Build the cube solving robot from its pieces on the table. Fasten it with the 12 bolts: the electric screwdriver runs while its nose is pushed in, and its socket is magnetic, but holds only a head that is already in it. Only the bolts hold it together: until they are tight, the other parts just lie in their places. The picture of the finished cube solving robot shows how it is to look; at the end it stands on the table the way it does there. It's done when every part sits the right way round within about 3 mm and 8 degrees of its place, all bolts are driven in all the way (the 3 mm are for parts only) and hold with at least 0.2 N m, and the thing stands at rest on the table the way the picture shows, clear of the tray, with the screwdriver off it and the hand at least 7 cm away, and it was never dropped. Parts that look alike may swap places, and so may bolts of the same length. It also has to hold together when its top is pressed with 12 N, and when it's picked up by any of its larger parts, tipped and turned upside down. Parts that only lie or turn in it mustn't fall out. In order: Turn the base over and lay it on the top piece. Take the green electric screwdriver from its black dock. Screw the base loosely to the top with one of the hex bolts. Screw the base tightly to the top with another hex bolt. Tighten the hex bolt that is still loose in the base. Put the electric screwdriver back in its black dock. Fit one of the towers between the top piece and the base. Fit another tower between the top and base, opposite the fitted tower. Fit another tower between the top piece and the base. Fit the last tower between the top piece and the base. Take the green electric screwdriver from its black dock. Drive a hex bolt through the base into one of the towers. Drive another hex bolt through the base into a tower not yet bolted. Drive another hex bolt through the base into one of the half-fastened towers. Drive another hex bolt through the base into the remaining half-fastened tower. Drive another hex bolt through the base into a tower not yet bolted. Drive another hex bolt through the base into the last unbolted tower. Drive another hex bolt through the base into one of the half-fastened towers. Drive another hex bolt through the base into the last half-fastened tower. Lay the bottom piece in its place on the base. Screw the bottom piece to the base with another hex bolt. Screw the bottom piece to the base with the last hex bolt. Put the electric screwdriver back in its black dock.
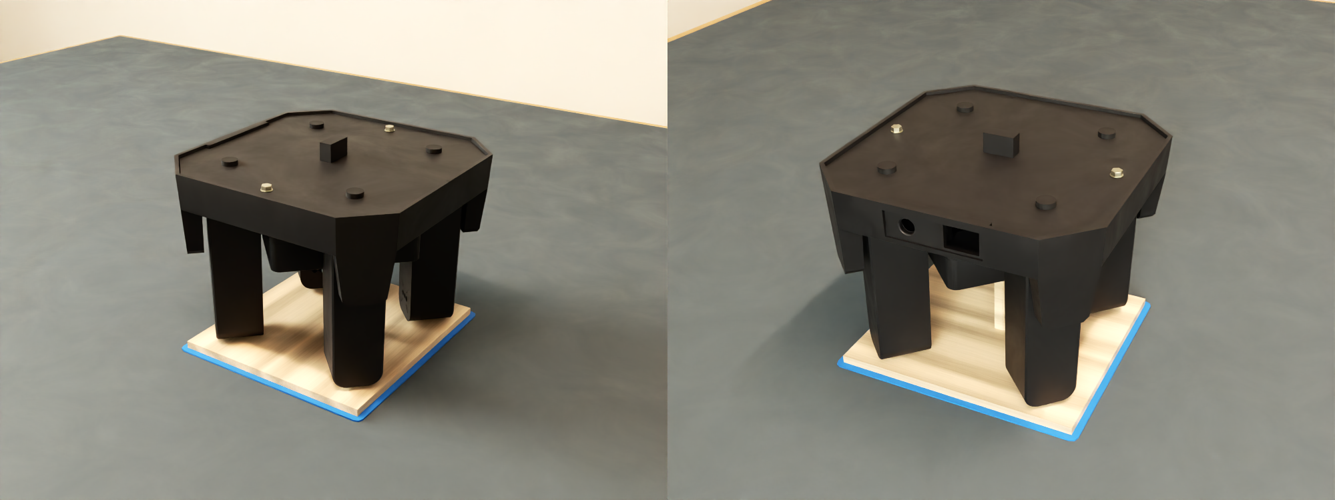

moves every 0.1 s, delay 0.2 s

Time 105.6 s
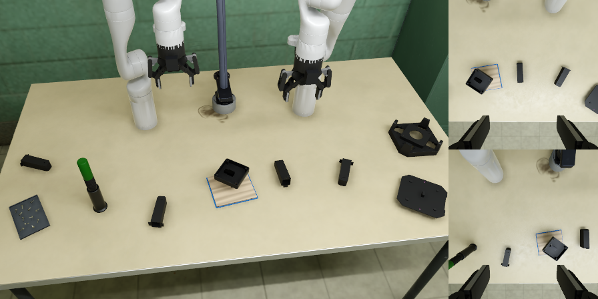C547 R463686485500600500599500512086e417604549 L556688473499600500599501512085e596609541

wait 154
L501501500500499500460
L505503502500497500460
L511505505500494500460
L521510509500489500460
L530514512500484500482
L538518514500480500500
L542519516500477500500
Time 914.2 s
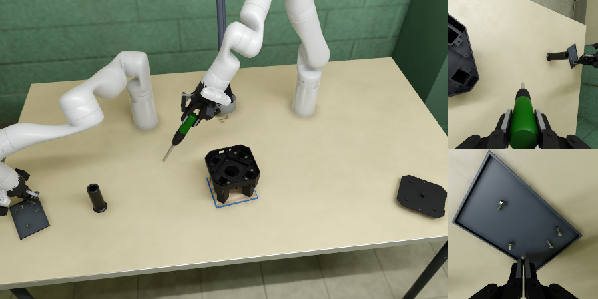C547 R340772445508597524404501528002e406675450 L472715479450586493414449489031e541614551

R532483508489481502500e536445527
R535486509489480501500e531445533
R538489508489479500500e519443541
R539492509488479499500e507441550
R540493511487478498500e493442556
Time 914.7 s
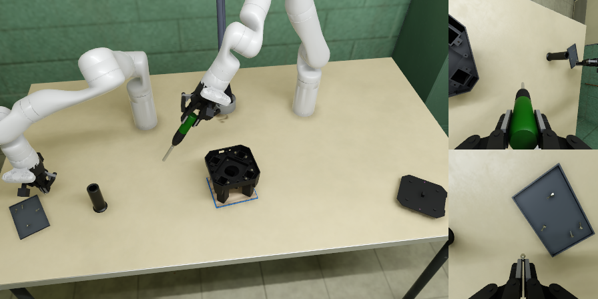C547 R354762449501600508400502497002e422650462 L472715479450586493414449489031e541614551

R542495512487477497500e480447560
R542495512488477496500e471457559
R539496512489479494500e469469550
R537496511490480494500e468479542
R536498511490481493500e468486534
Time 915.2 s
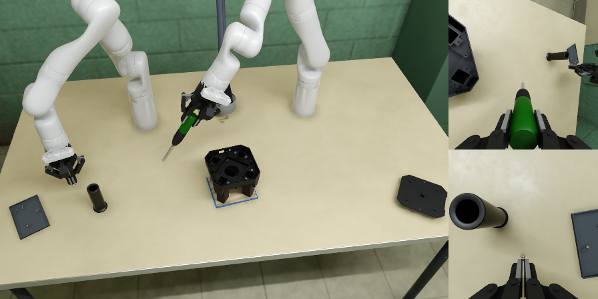C547 R376759455507599487410501456002e417621491 L472715479450586493414449489031e541614551

R536498510491481492500e468492527
R536500511491480491500e466497521
R537501511492479490500e464502514
R539503512492478488500e460507509
R542504512493477487500e459512501
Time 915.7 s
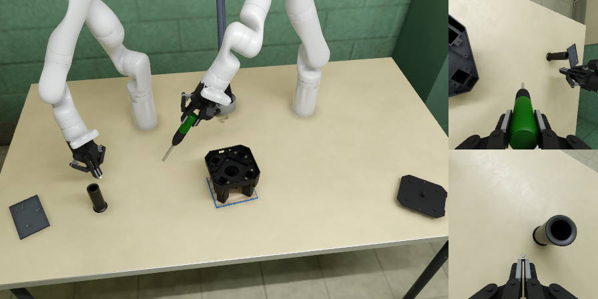C547 R395758461527593476432500426002e400614508 L472715479450586493414449489031e541614551

R545506513493476486500
R548508514495475485500
R548512514496475484500
R546515513497475484500
R541516512498476485500
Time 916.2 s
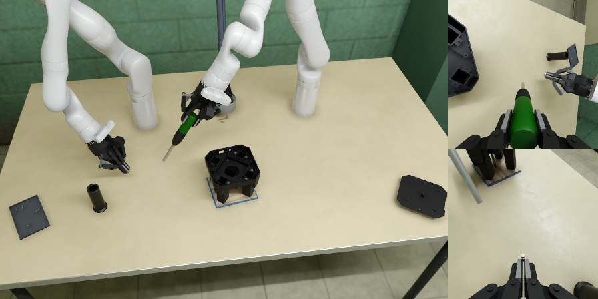C547 R418761469556581483471501404002e382621506 L472715479450586493414449489031e541614551

R533514510500480488500
R522510507500487492500 L500499500500500501500
R513506505500493496500
R505503502500497498500
hold
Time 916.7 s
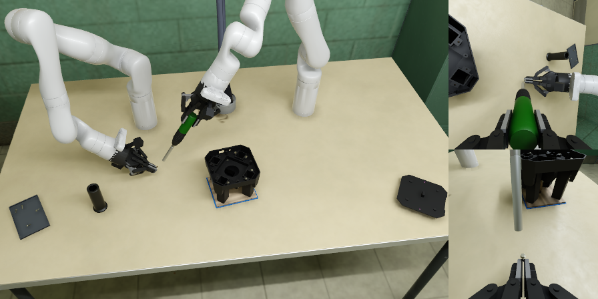C547 R437768475575566507509500400002e371638487 L472715479450586493415449489031e541614551

hold
hold
hold
hold
hold
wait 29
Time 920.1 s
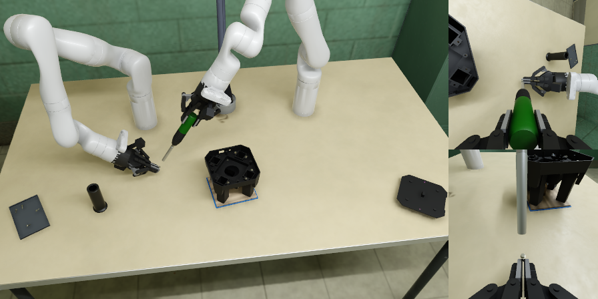C547 R439769476576564509512500401002e371640485 L472715479449586493415449489031e541614551

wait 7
L500501499
L500504498
L498507498
L496507500
L495507500
L496507500
L497506499
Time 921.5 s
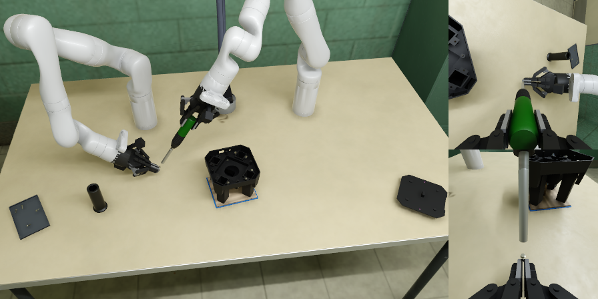C547 R439769476576565509512500401002e371640485 L471718479449586493415449489031e540615549

L498504499e494503500
L499503499
L499502500
L499502500
L499502500
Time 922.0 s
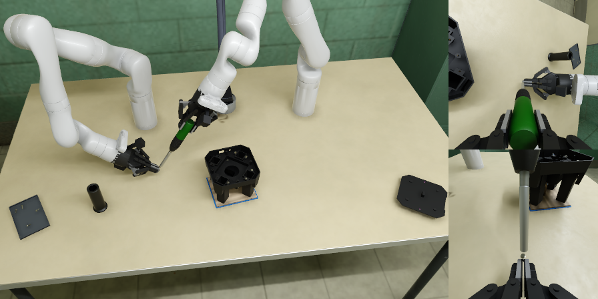C547 R439769476576564509512500401002e371640485 L470721478449586493415449489031e537617549

L499501500
R500499500 L499500500
L499500500
hold
L500501500
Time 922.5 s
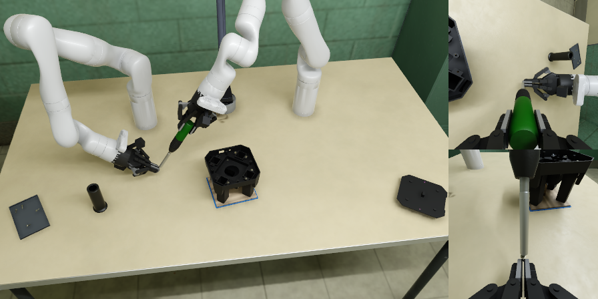C547 R439768476576565509512500401002e371640485 L469722478449586493415449489031e536617548

hold
L500501500
hold
hold
L499501500
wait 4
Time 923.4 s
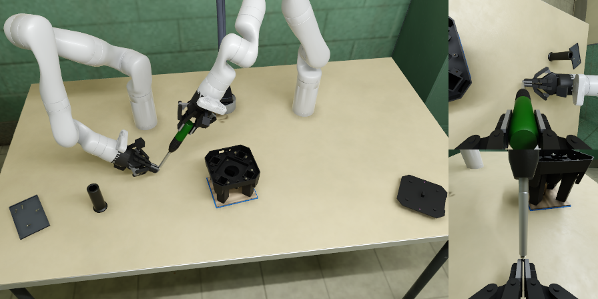C547 R439769476576565509512500401002e371640485 L469723478449586493415449489031e536617548

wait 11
R501499500500500503500
R500498500500500507500 L499500500
R499497500499500509500 L498500500
R499497500499500511500
R499497500499499513500
R500497500499499515500 L499500500
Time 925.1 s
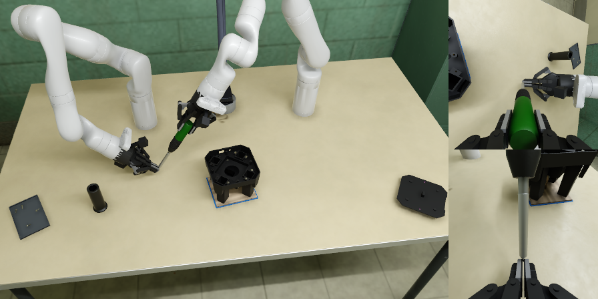C547 R438768476568573508511500401002e377635487 L469723478449586493415449489031e536617548

R500497500499500510500 L499500500497504500500
R500498500499500504500 L499500500494509500500
L499501500491515500500e507498493
R501499500 L500501499488520499500e511497490
L499500499486523499500
